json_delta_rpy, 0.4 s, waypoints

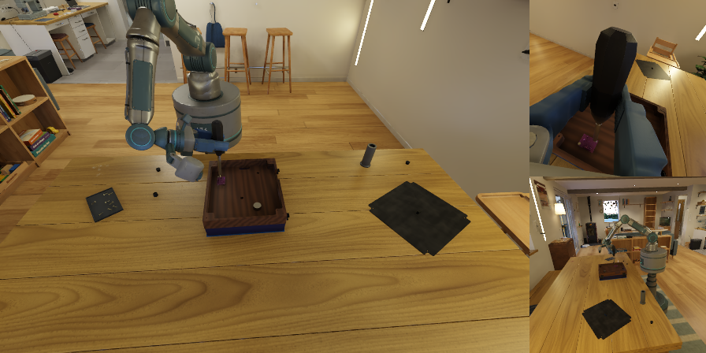R 551 123 1006, -28 90 -32, 96 28 -5, 31. Base. Camera 1226 201 1467, -74 7 -67, 7 100 2

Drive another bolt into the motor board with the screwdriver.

{"arm": {"position": {"x": 1.8, "y": 10.9, "z": -16.0}, "rotation": {"roll": 2.1, "pitch": 0.2, "yaw": -1.5}, "grip": 0.00}}
